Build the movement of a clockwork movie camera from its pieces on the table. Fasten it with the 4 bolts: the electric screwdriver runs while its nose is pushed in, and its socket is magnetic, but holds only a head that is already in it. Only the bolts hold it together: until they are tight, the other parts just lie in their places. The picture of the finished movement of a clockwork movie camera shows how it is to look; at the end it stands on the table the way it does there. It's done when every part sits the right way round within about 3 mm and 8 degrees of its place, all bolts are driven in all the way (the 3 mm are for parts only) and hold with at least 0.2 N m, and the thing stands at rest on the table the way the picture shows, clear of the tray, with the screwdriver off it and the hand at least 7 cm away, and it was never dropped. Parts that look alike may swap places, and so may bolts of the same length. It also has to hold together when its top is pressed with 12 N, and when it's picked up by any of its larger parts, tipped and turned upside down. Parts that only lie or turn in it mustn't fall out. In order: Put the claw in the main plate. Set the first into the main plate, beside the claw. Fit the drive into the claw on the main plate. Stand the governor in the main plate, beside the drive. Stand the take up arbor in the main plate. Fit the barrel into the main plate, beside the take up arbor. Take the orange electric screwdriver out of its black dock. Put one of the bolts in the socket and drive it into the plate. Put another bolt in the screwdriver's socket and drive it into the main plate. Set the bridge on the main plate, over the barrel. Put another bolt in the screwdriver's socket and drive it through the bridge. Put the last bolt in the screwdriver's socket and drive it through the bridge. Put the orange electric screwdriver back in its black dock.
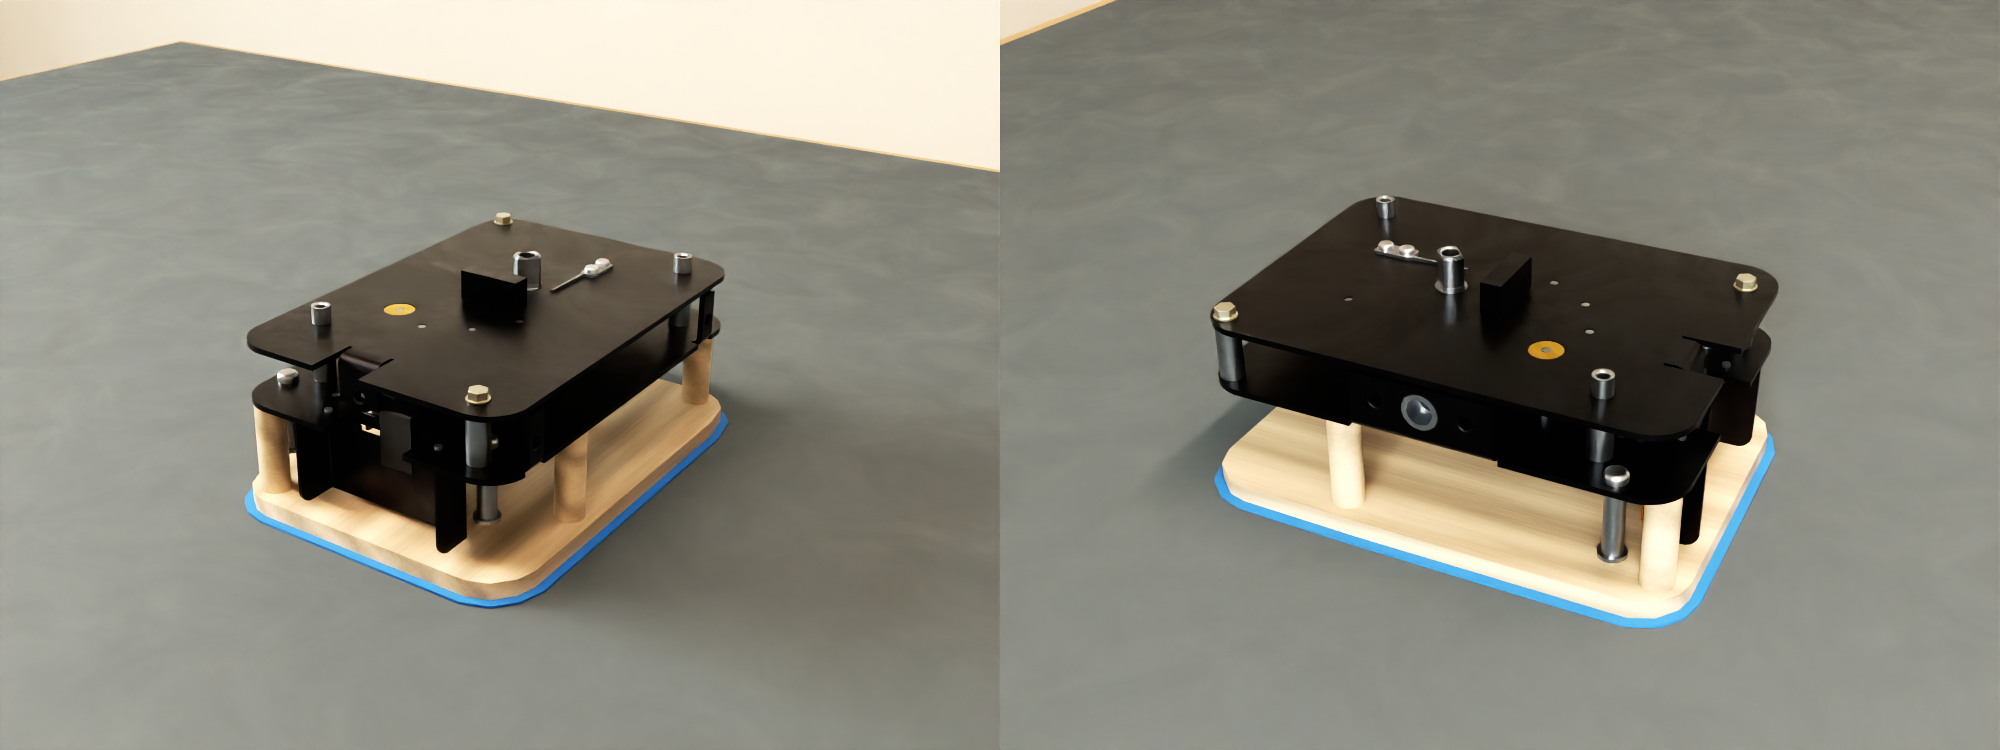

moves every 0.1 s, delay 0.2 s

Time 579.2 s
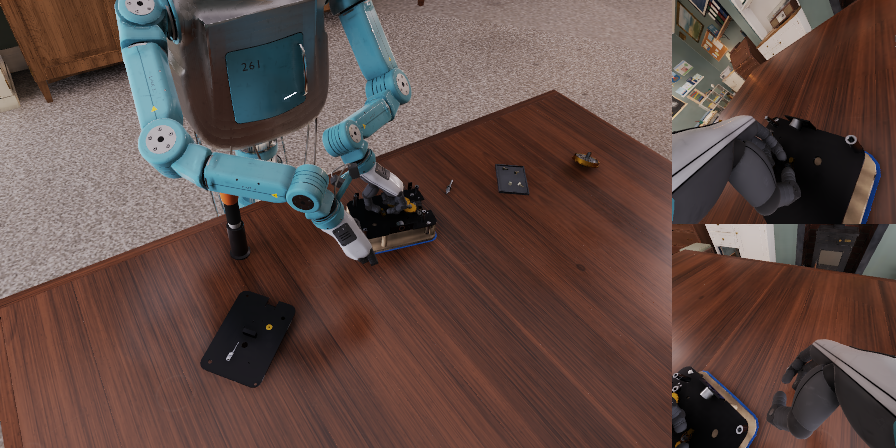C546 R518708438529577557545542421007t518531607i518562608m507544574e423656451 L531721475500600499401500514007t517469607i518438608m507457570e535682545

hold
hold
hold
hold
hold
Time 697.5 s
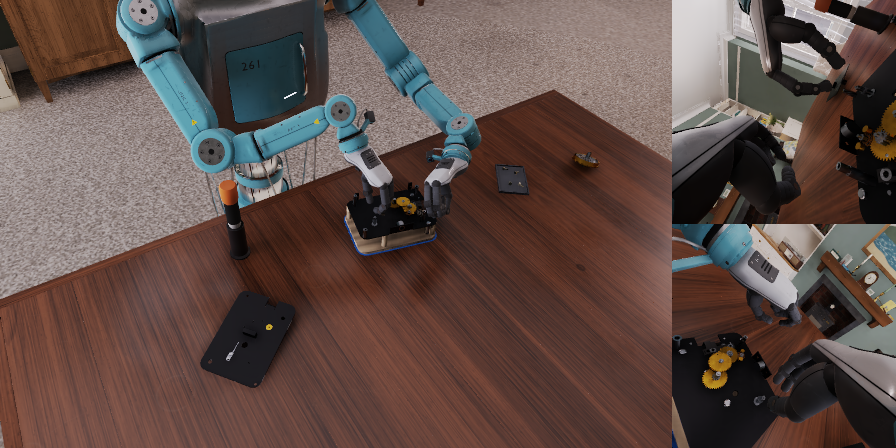C546 R524705467501600498563497422017t515531624i524563626m506563625e438677477 L558705453501574433558554561005t518467607i518439608m507456574e549681565

R496496477501490500500
R495496470501486500500
R495495467501485500500
R496495469501487500500
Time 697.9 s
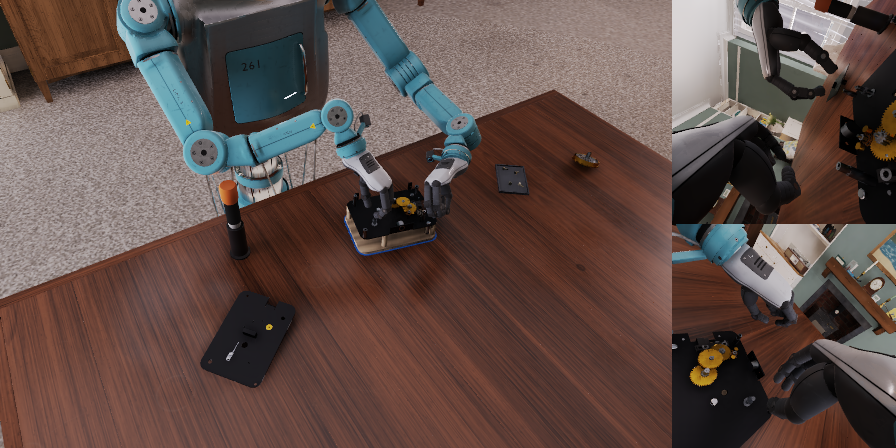C546 R523704460501600498571498430021t515529624i524565626m506565625e433673468 L558705453501574433558554561005t518467607i518439608m507456574e549681565

R497496476501490499500
R498497485501493500500
R499498493
R500500498
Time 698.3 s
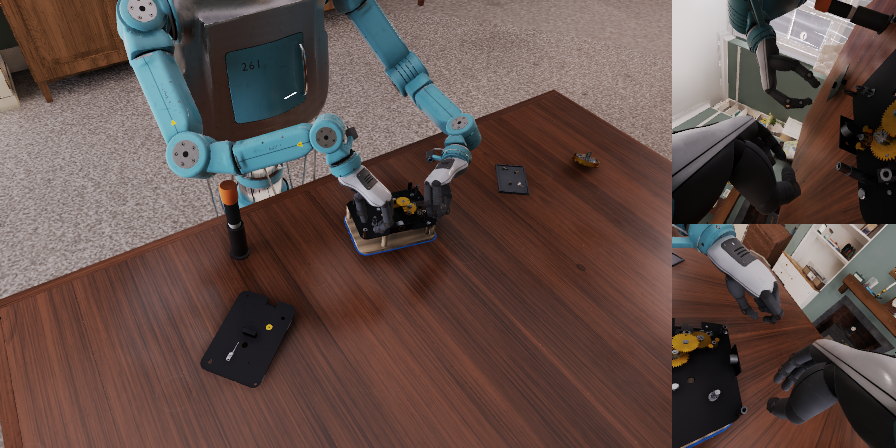C546 R521702448501600500583499444021t515529624i524565626m506565625e429669463 L558705453501574433558554561005t518467607i518439608m507456574e549681565

hold
hold
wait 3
B493505500
B482515501
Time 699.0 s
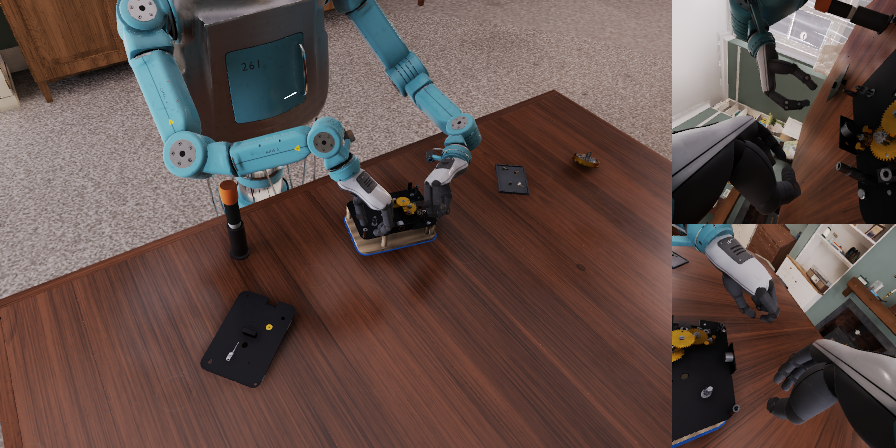C546 R521702447501600500583500445021t515529624i524565626m506565625e429669463 L558705453501574433558554561005t518467607i518439608m507456574e549681565

B472524502
B468526502
B472523502
B483514501
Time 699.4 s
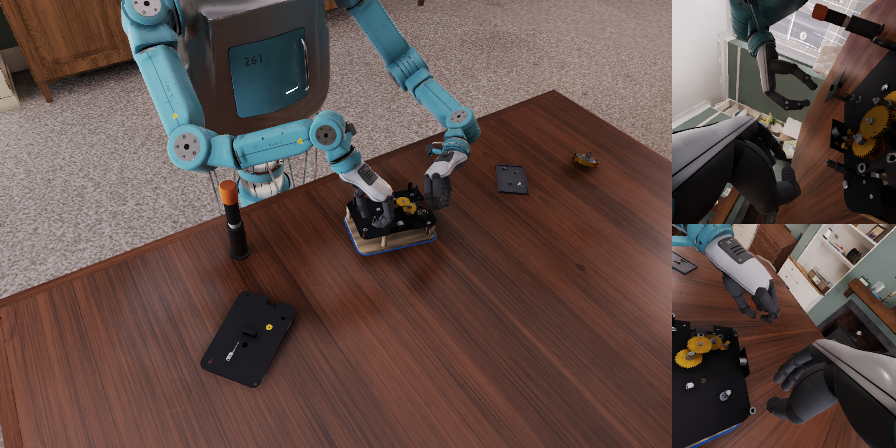C546 R523702459501600500584500445021t515529624i524565626m506565625e431669476 L560705465501574433557554561005t518467607i518439608m507456574e550681579

hold
hold
hold
hold
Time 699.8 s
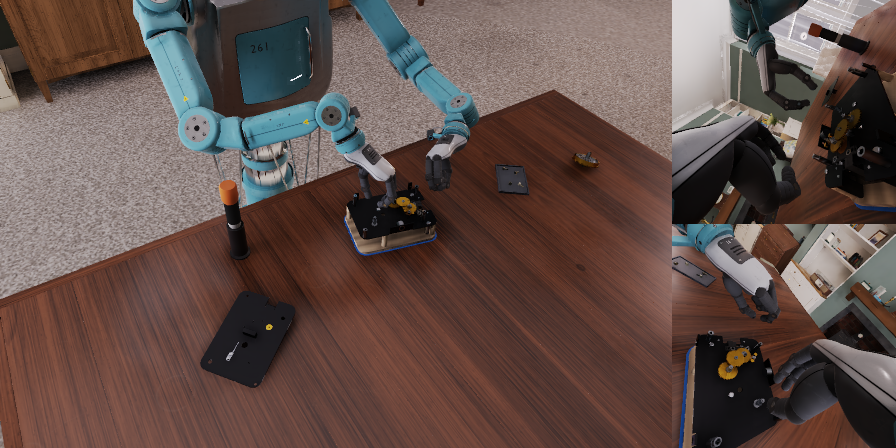C546 R524702467501600500584499445021t515529624i524565626m506565625e432669482 L561705474501574433557554561005t518467607i518439608m507456574e551681585

hold
hold
hold
hold
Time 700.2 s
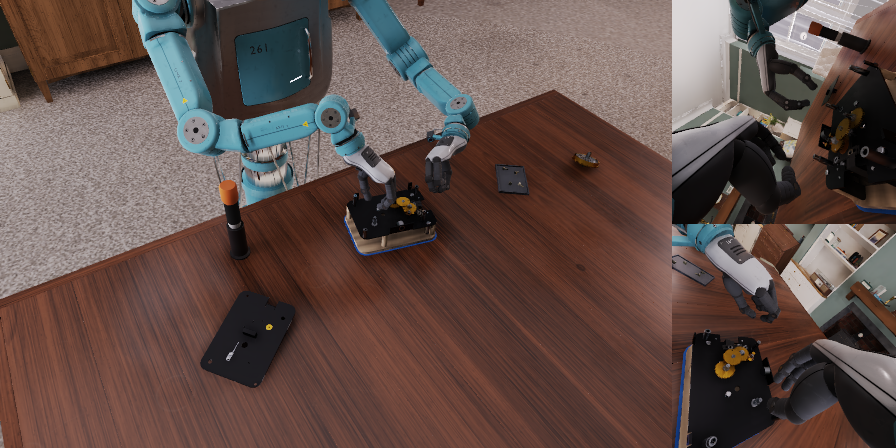C546 R524702467501600500584500445021t515529624i524565626m506565625e432669482 L561705473501574433557554561005t518467607i518439608m507456574e551681585

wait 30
R500502500
R500508500
R500514500
R500519500
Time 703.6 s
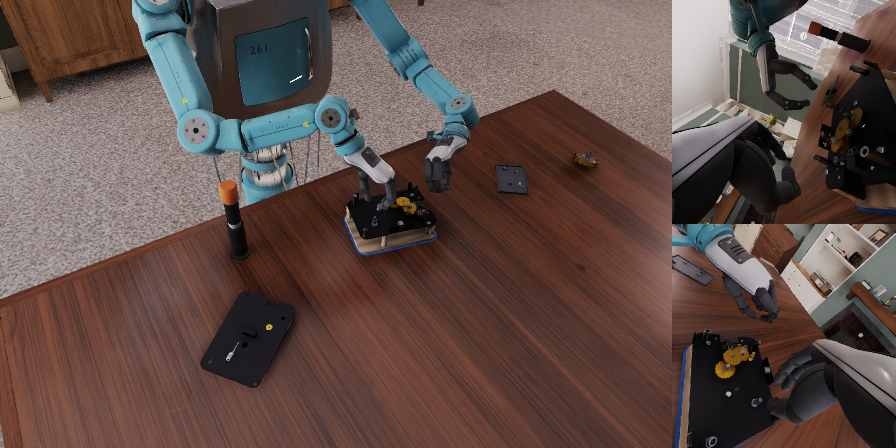C546 R524703467501600500584499445021t515529624i524565626m506565625e432670482 L561705473501574433557554561005t518467607i518439608m507456574e551681585

R500521500
R500519500
R500516500
R500514500500500499500
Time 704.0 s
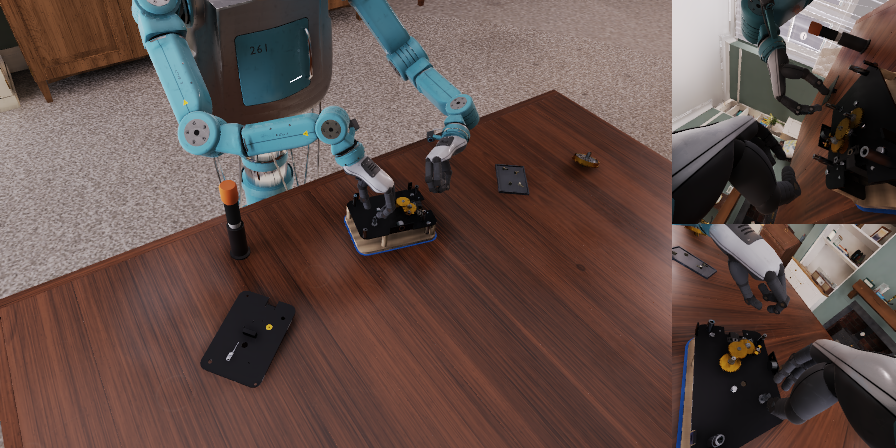C546 R524711467500600500584500446021t515529624i524565626m506565625e431672484 L561705473501574433557554562005t518467607i518439608m507456574e551681585

R500512500
R500509500
R500506500
hold
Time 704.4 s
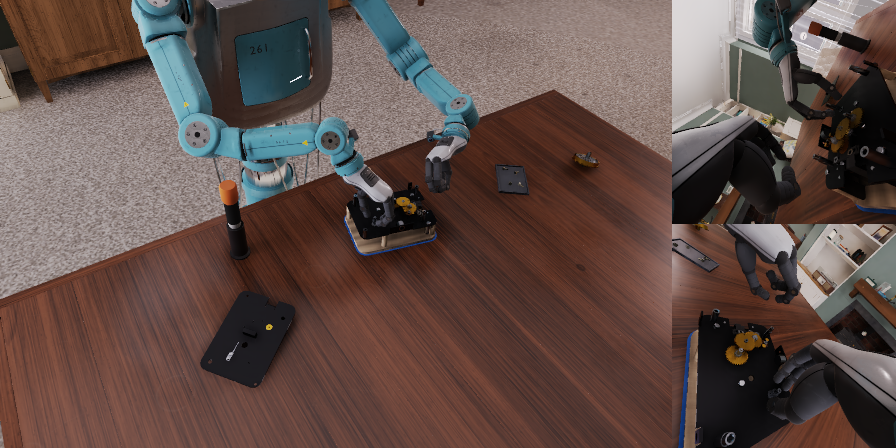C546 R524717467501600500584499446021t515529624i524565626m506565625e431674486 L561705473501574433557554562005t518467607i518439608m507456574e551681585

hold
hold
hold
Re503508511
hold
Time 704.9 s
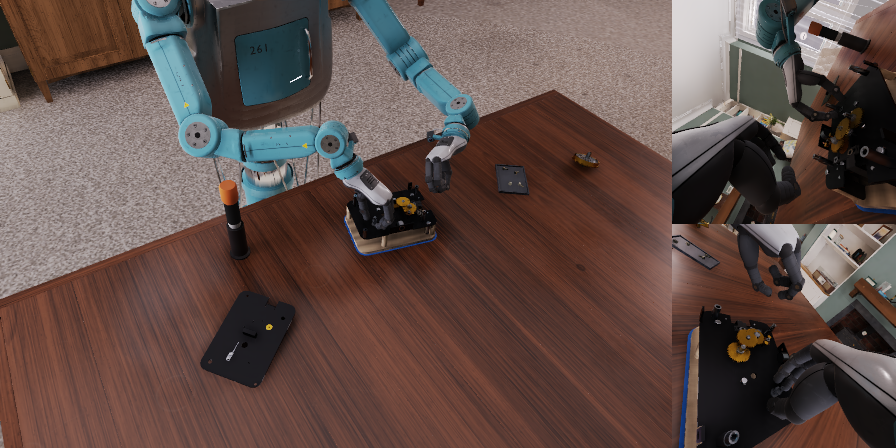C546 R524718467501600500584499446021t515529624i524565626m506565625e430674486 L561705473501574433557554562005t518467607i518439608m507456574e551681585

hold
hold
hold
hold
hold
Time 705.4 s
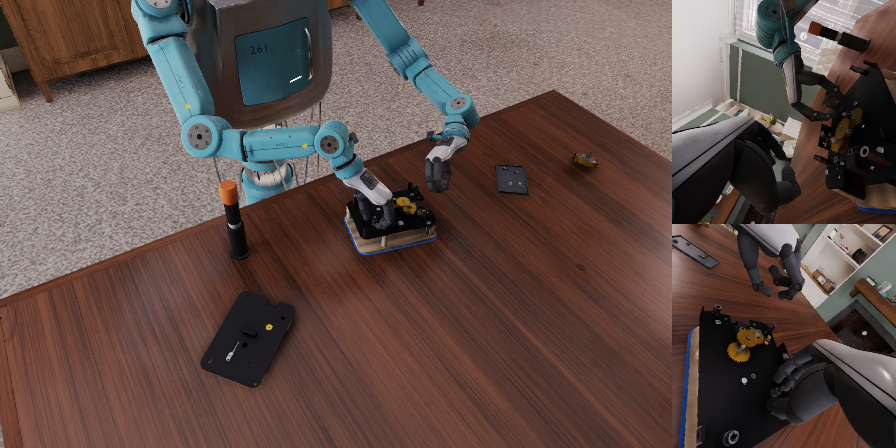C546 R524718467501600500584499446021t515529624i524565626m506565625e431676489 L561705473501574433557554561005t518467607i518439608m507456574e551681585

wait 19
Rt500505500i500494500m500495500
hold
Ri500494500m500495500
Rt500504501i500494500m500495500
Rt500503500i500494500m500495500
Rt500504500i500494500m500495500
